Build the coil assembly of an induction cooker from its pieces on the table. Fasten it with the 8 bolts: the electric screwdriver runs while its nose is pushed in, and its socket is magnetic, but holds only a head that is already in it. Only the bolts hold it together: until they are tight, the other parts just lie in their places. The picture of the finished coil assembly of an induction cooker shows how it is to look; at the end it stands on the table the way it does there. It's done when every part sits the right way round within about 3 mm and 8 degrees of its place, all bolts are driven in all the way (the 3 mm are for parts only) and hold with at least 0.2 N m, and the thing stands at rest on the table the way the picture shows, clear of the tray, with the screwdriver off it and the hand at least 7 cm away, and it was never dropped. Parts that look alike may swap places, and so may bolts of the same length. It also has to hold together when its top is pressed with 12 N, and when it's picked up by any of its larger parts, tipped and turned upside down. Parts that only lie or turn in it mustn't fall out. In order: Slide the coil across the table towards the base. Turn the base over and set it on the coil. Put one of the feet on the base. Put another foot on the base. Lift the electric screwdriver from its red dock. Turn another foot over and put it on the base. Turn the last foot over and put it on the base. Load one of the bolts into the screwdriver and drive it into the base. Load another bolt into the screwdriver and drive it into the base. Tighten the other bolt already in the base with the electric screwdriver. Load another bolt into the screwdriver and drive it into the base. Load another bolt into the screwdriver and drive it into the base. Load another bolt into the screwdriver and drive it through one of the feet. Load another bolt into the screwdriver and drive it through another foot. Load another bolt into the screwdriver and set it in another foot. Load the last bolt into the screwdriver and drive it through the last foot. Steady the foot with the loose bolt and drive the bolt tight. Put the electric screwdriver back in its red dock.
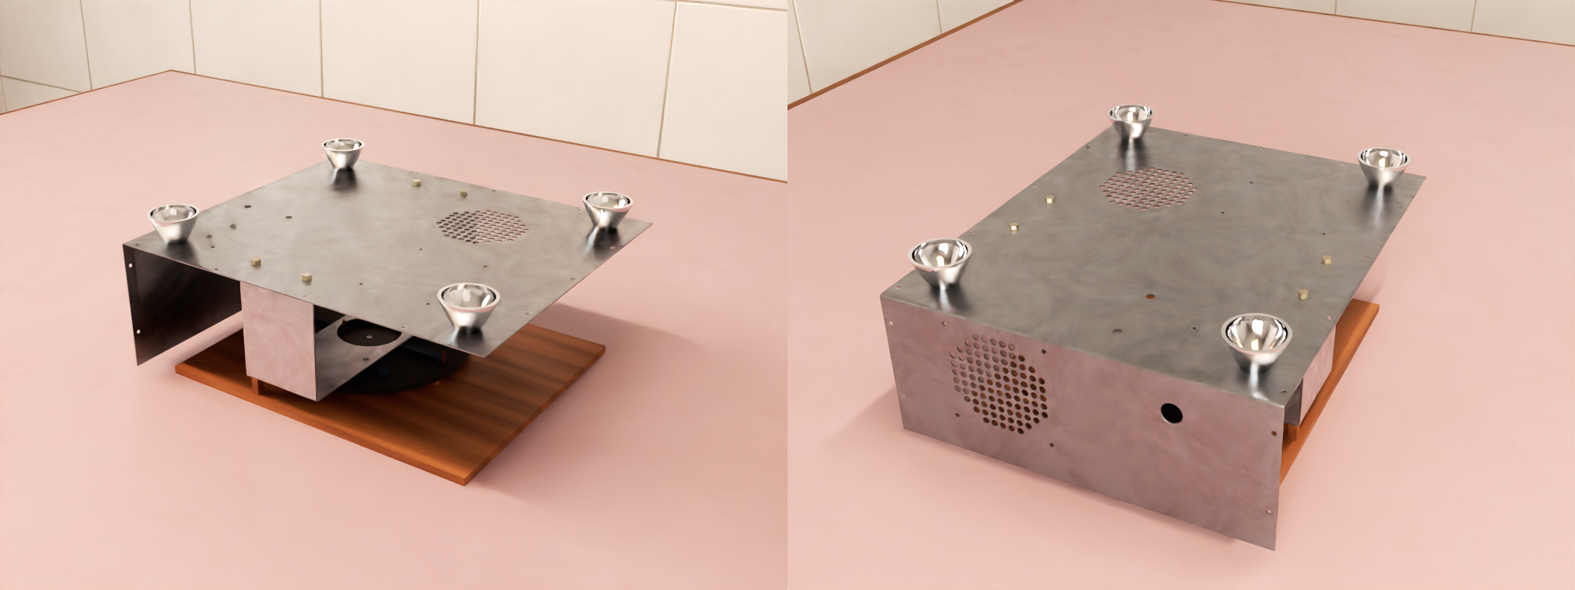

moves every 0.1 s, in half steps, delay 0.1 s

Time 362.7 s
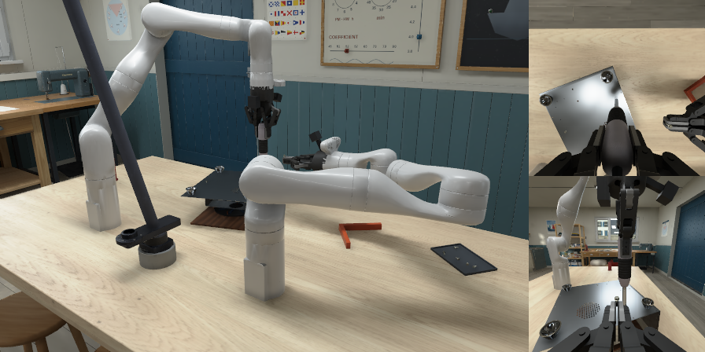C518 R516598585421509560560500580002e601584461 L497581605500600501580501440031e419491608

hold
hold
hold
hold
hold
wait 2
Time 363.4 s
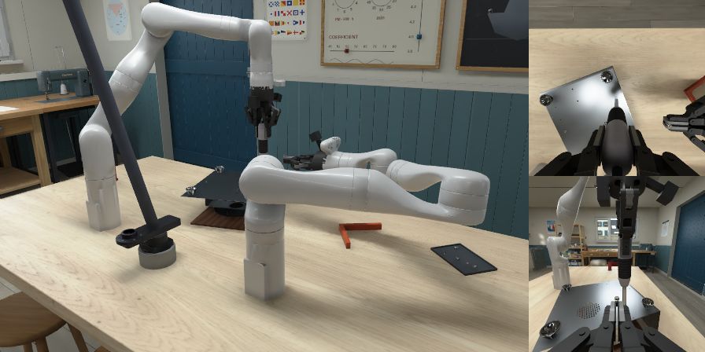C518 R516598585421509560560500580002e601584461 L497581605500600501580501439031e419491608

hold
hold
hold
hold
hold
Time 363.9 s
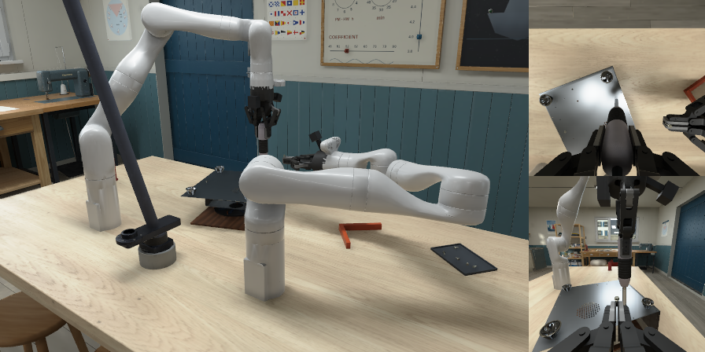C518 R516598585421509560560500580002e601584461 L497581605500600501580501440031e419491608

hold
hold
hold
hold
hold
hold
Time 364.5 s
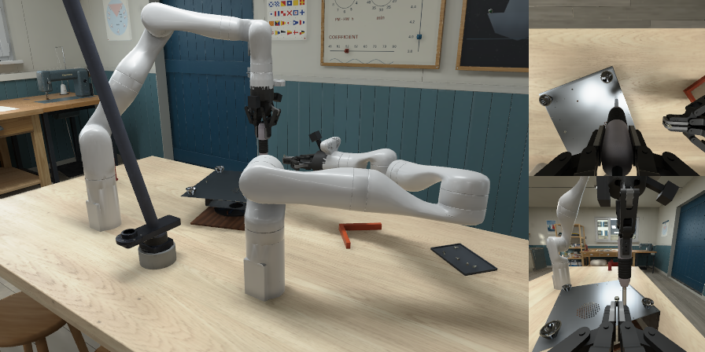C518 R516598585421509560560500580002e601584461 L497581605500600501580500440031e419491608

hold
hold
hold
hold
hold
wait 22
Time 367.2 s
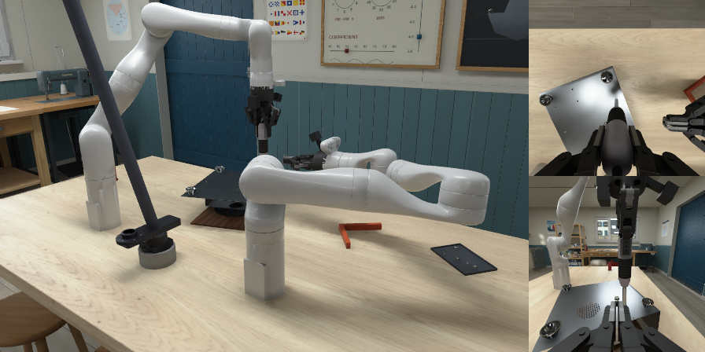C518 R516598585421509560560500580002e601584461 L497581605500600501580501440031e419491608

hold
hold
hold
hold
hold
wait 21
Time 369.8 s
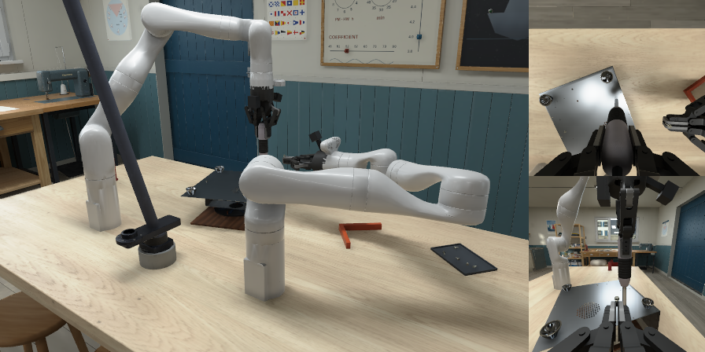C518 R516598585421509560560500580002e601584461 L497581605500600501580501440031e419491608

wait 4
L498516501
L500514500
L499510498
L499506498
L497500500
L498498501
L498498501
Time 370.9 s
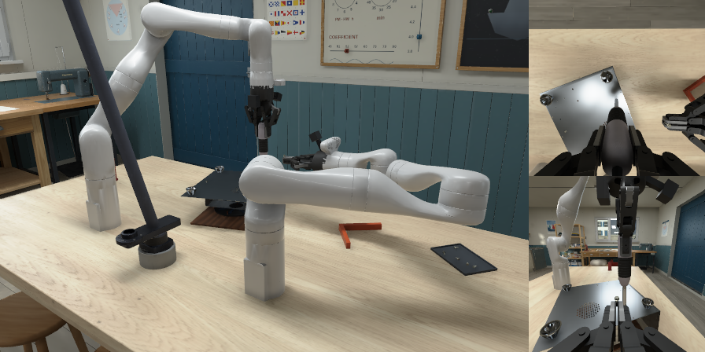C518 R516598585421509560560500580002e601584461 L497580605500600501580500440031e419491608

L500498500
hold
L500496497
hold
hold
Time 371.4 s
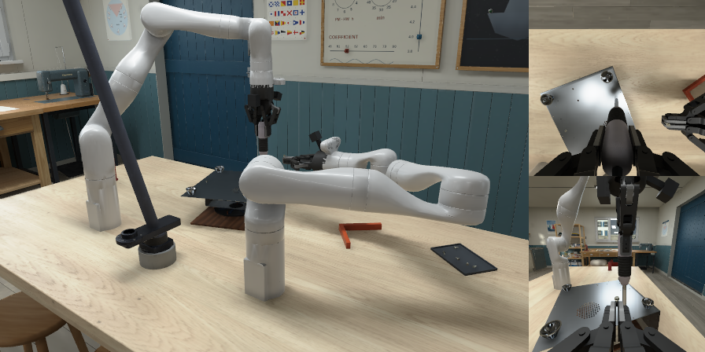C518 R516598585421509560560500580002e601584461 L497580605500600501580501440031e419491608

hold
L499504498
hold
hold
hold
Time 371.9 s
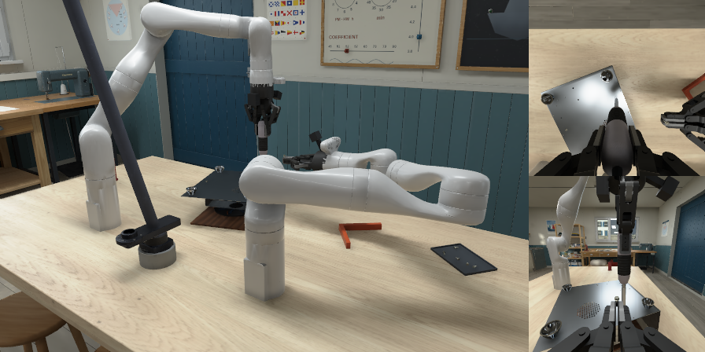C518 R516598585421509560560500580002e601584461 L497579604500600501580500439031e419491608

hold
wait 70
L500502500
L500500500
L500494500
L500486500
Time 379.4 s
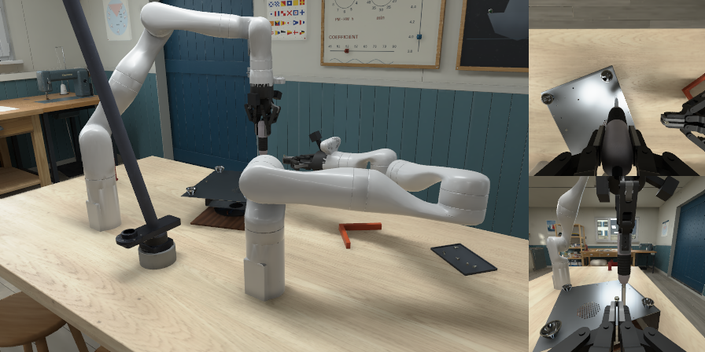C518 R516598585421509560560500580002e601584461 L497579604500600500580501439031e419491608

L501472502
L501464502
L500460500
L499460498
L499460498
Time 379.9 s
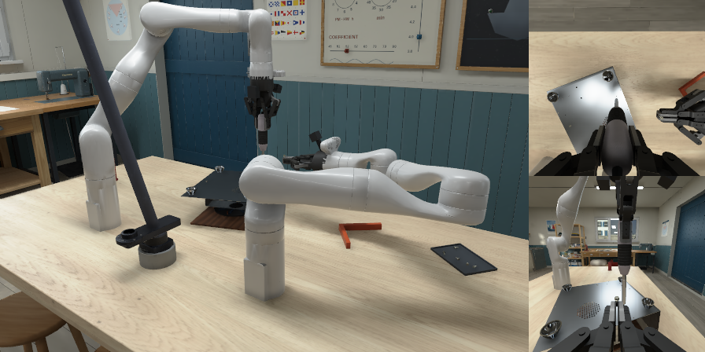C518 R516598585421509560560500580002e601584461 L497572604500600500580501439031e419490606

L502466499
L503478500
L501486502
hold
hold
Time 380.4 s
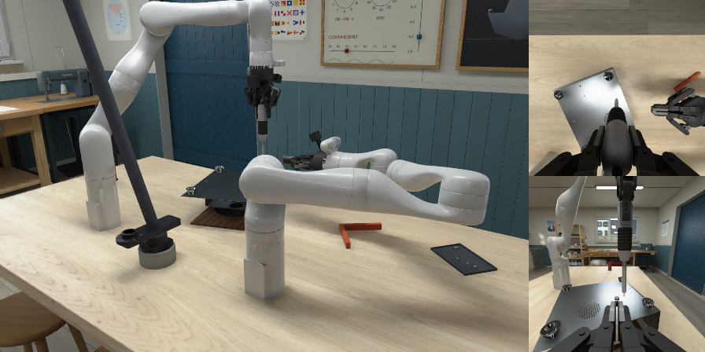C518 R516598585421509560560500580002e601584461 L497565604500600500580500440031e419490606

hold
hold
hold
hold
hold
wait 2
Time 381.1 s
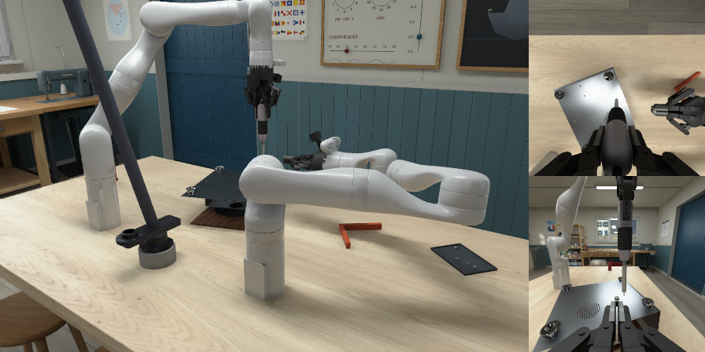C518 R516598585421509560560500580002e601584461 L497565604500600500580501440031e419490606

hold
hold
hold
hold
hold
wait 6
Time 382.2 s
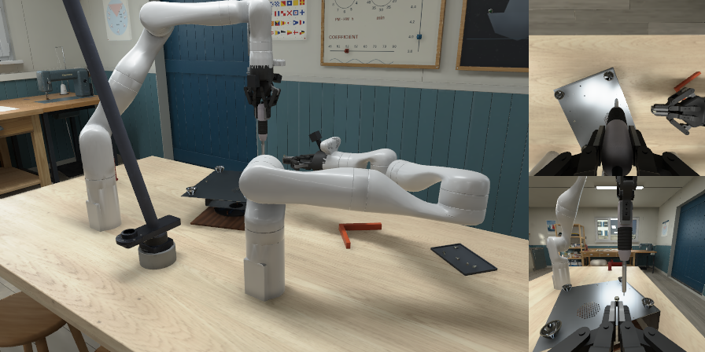C518 R516598585421509560560500580002e601584461 L497565604500600500580501440031e419490606

hold
hold
hold
hold
hold
hold
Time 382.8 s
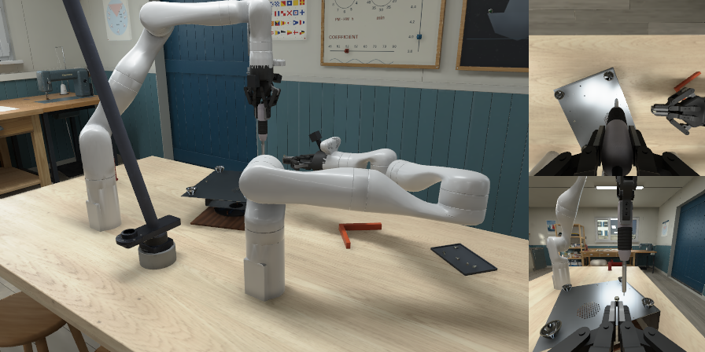C518 R516598585421509560560500580002e601584461 L497565604500600500580501440031e419490606

hold
hold
hold
hold
hold
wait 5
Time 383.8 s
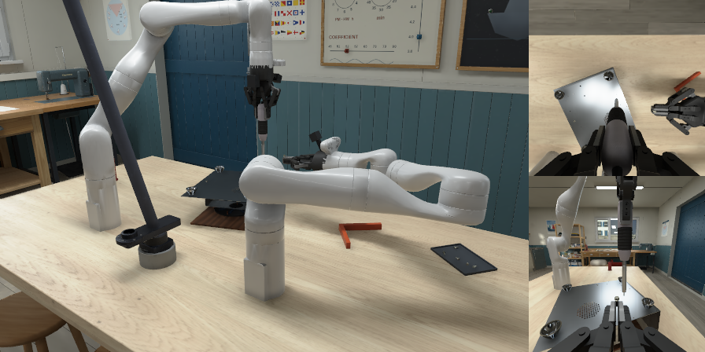C518 R516598585421509560560500580002e601584461 L497565604500600500580501440031e419490606

hold
hold
hold
hold
hold
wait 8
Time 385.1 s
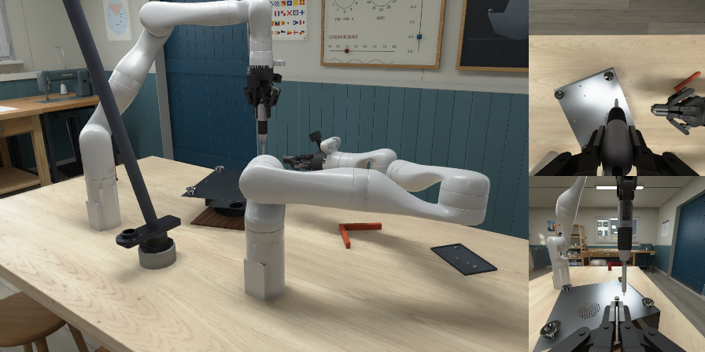C518 R516598585421509560560500580002e601584461 L497565604500600500580501440031e419490606

hold
hold
hold
hold
hold
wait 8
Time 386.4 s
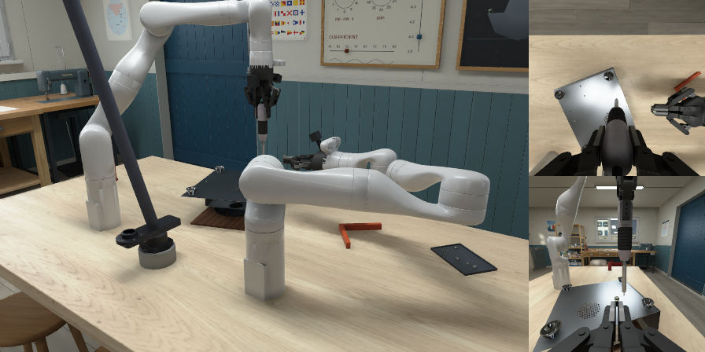C518 R516598585421509560560500580002e601584461 L497565604500600500580500440031e419490606

hold
hold
hold
hold
hold
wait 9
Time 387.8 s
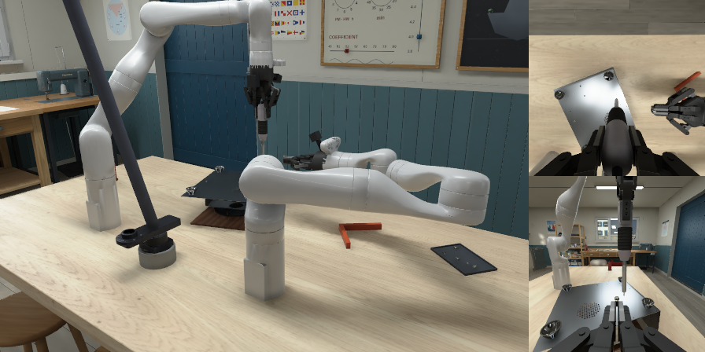C518 R516598585421509560560500580002e601584461 L497565604500600500580501440031e419490606

L500500500
L500504500
L498512501
L498518501
L501524502
L500528503
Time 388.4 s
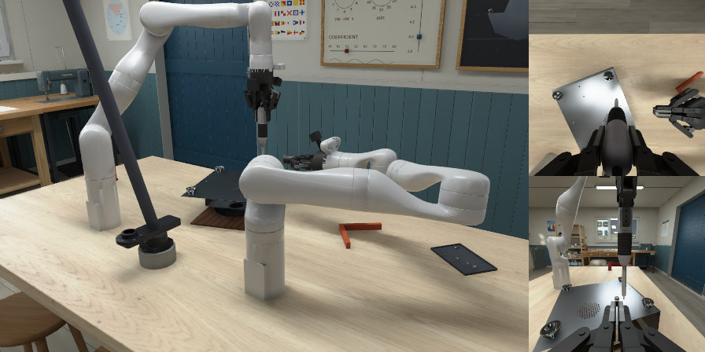C518 R516598585421509560560500580002e601584461 L497570604500600500580501439031e419490606

L500528503
L500522503
L503514500
L500510500
hold
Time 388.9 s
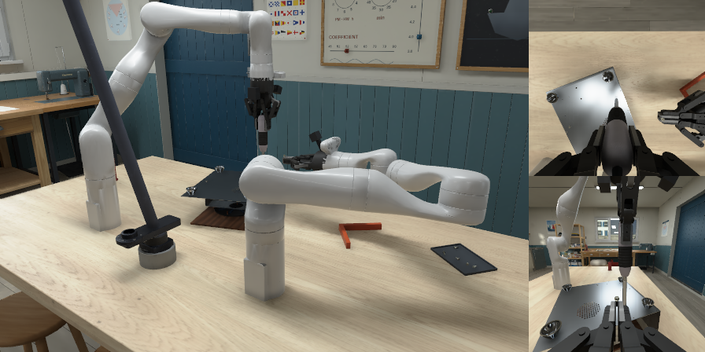C518 R516598585421509560560500580002e601584461 L497575605500600500580501440031e419491607

L500498500
hold
hold
hold
hold
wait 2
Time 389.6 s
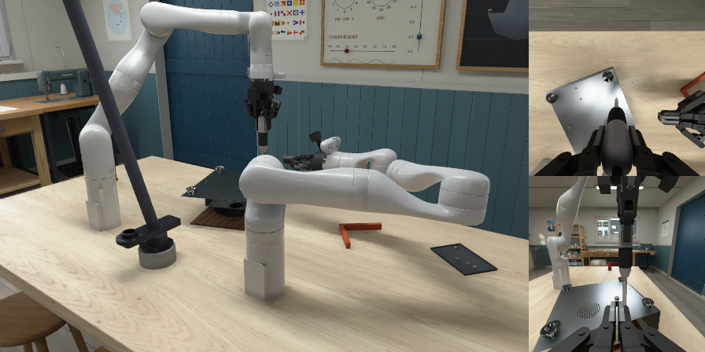C518 R516598585421509560560500580002e601584461 L497575605500600500580501440031e419491607

hold
hold
hold
hold
hold
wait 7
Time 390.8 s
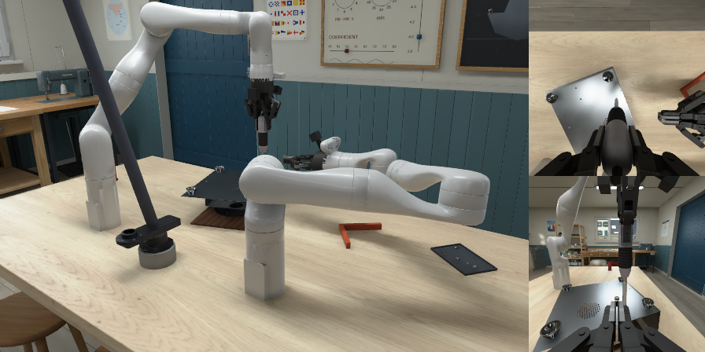C518 R516598585421509560560500580002e601584461 L497575605500600500580501440031e419491607

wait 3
L500500500
L500502500
L500504500
L501510502
L500512503
L500510503
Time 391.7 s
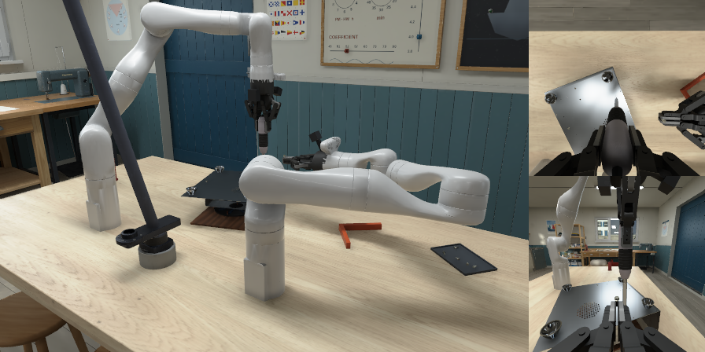C518 R516598585421509560560500580002e601584461 L497577605500600501580501439031e419491607

hold
L500502500
L498502501
L497500500
L499498498
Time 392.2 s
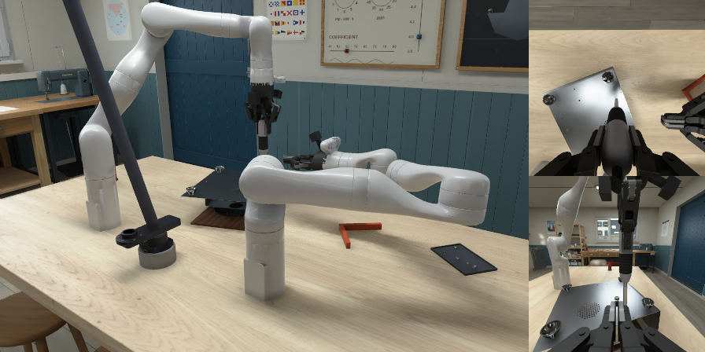C518 R516598585421509560560500580002e601584461 L497579605500600500580501440031e419491607

L502498496
hold
L503500500
L502500503
L498502504
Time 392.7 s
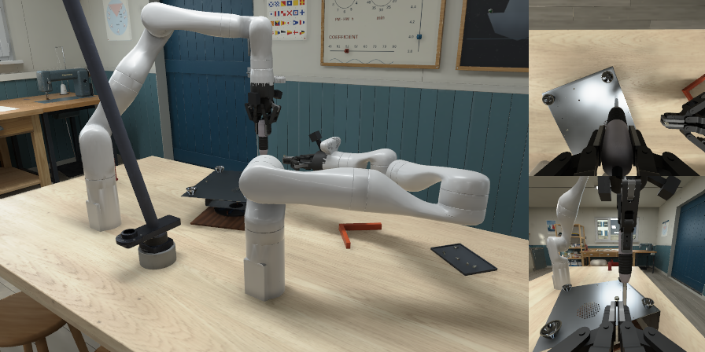C518 R516598585421509560560500580002e601584461 L498579605500600501580501439031e420491607

hold
L497498500
L499498498
L500500497
hold
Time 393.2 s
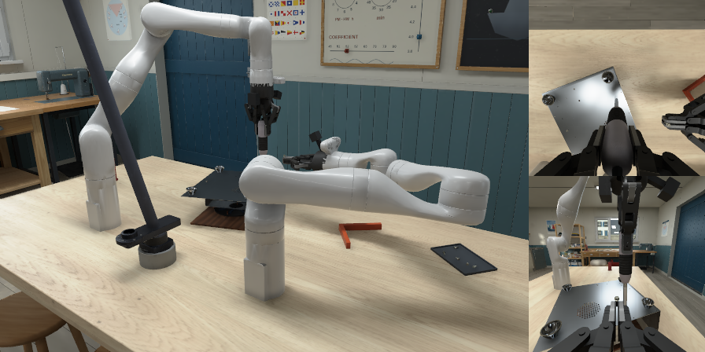C518 R516598585421509560560500580002e601584461 L497579605500600501580500440031e419491607

L504502499
L502502503
L500502503
L497502502
L496502498
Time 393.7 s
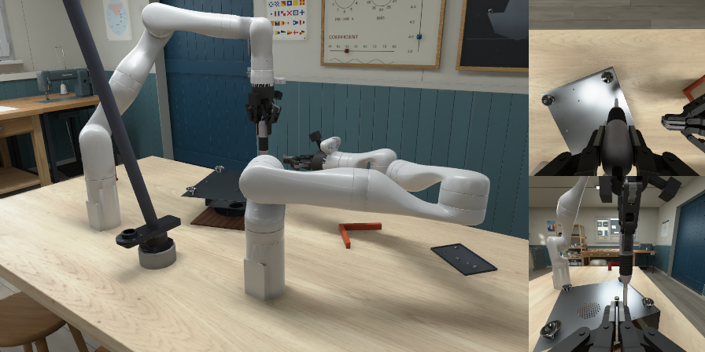C518 R516598585421509560560500580002e601584461 L497579606500600500580500439031e419491608

hold
L502504499
hold
hold
L498504501
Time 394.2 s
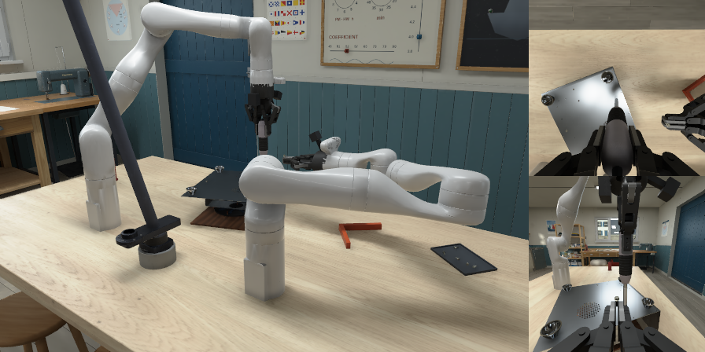C518 R516598585421509560560500580002e601584461 L497579605500600501580500440031e419491607

hold
hold
hold
hold
hold
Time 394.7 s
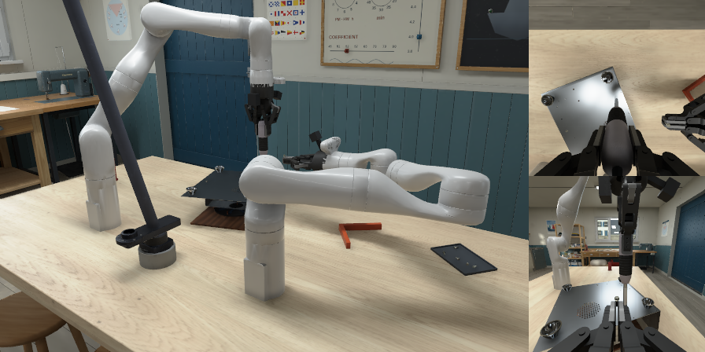C518 R516598585421509560560500580002e601584461 L497579605500600500580500439031e419491608

hold
hold
hold
hold
hold
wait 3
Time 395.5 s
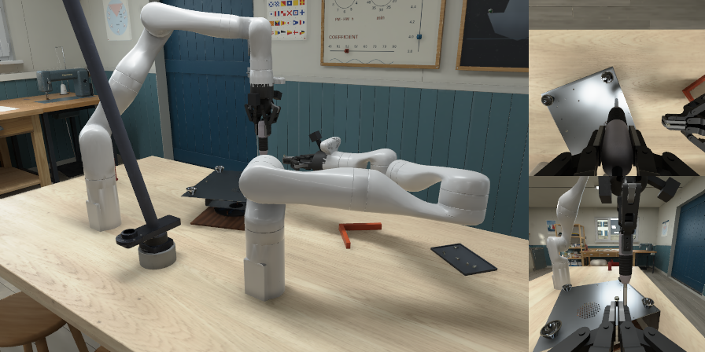C518 R516598585421509560560500580002e601584461 L497579605500600500580500439031e419491608

hold
hold
hold
hold
hold
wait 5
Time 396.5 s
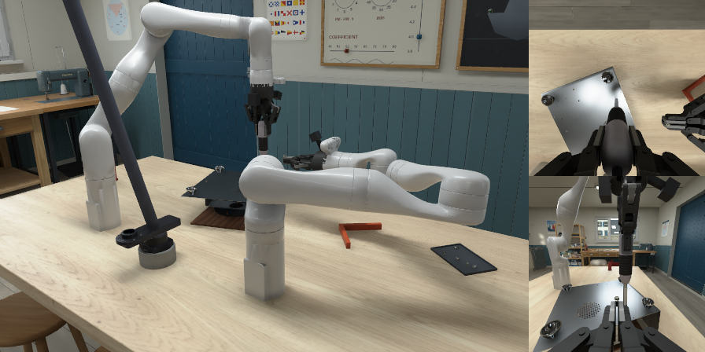C518 R516598585421509560560500580002e601584461 L497579605500600500580500439031e419491607

hold
hold
hold
hold
hold
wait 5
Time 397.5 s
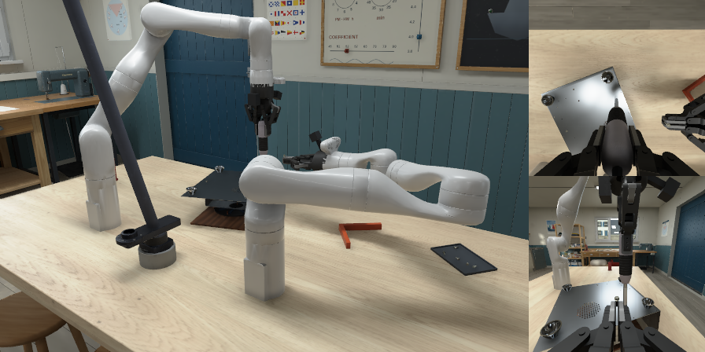C518 R516598585421509560560500580002e601584461 L497579605500600500580500439031e419491607

hold
hold
hold
hold
hold
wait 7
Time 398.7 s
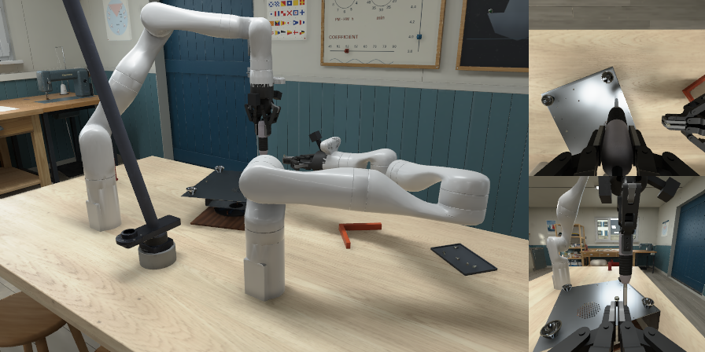C518 R516598585421509560560500580002e601584461 L497579605500600500580500439031e419491607

hold
hold
hold
hold
hold
hold
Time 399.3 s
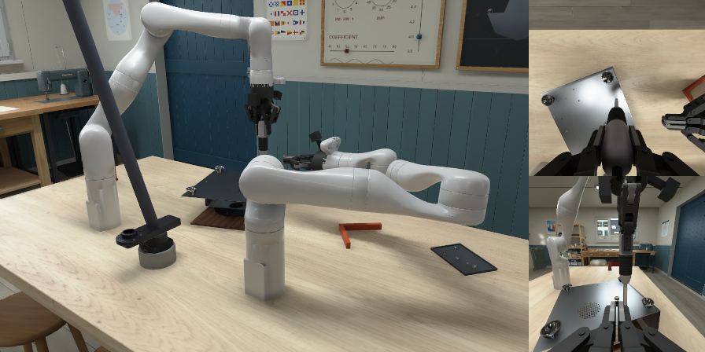C518 R516598585421509560560500580002e601584461 L497579605500600500580500439031e419491607

hold
hold
hold
hold
hold
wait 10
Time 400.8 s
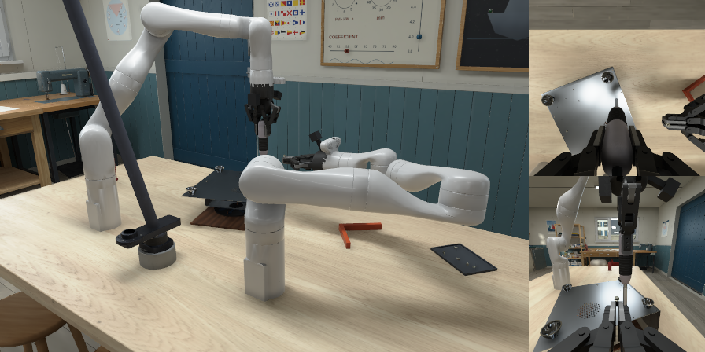C518 R516598585421509560560500580002e601584461 L497579605500600500580500439031e419491607

hold
hold
hold
hold
hold
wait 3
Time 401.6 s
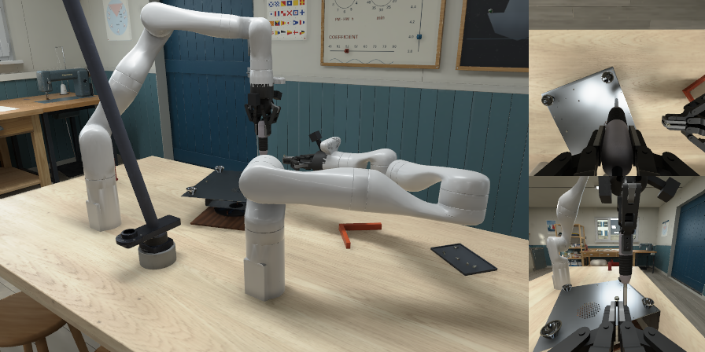C518 R516598585421509560560500580002e601584461 L497579605500600500580500439031e419491608

hold
hold
hold
hold
hold
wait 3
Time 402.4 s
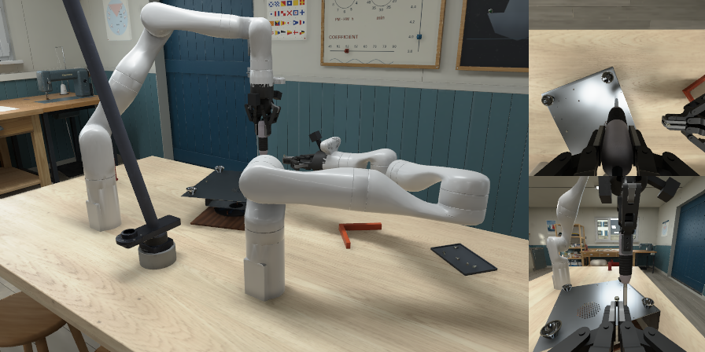C518 R516598585421509560560500580002e601584461 L497579605500600500580500439031e419491607

hold
hold
hold
hold
hold
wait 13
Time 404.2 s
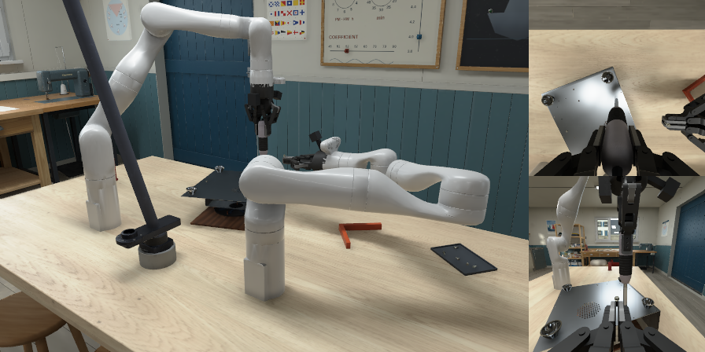C518 R516598585421509560560500580002e601584461 L497579605500600500580500439031e419491607

hold
hold
hold
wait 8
R501500502
R504504509 L500502500
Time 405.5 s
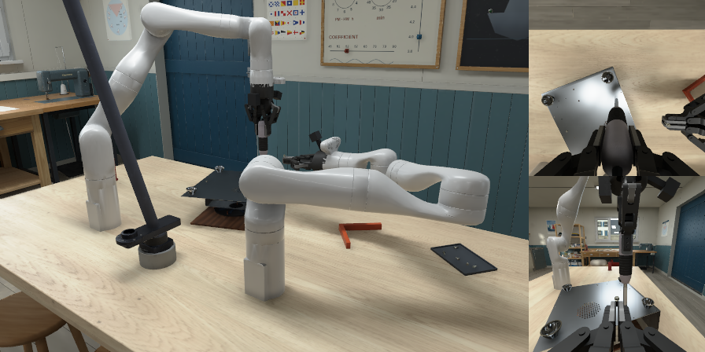C518 R517598585421509560560500580002e601584461 L497579605500600500580500439031e419491607

R510508517 L500500500
R519512533 L500496500
R529516550 L499490498
R536520563 L500482497e497500507
R542524571 L499478496
